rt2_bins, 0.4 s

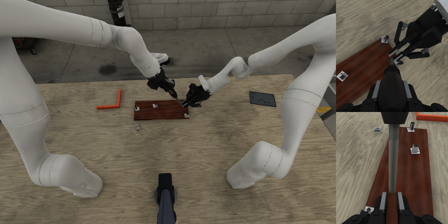R 441 -132 77, -13 75 -65, 99 17 -1, 13. L 424 -33 223, 8 -45 -89, -56 -76 33, 28. Camera -90 -4 813, 55 -3 -84, -5 -100 0

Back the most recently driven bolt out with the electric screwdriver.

0 128 128 128 128 128 128 216 128 128 128 128 128 128 254
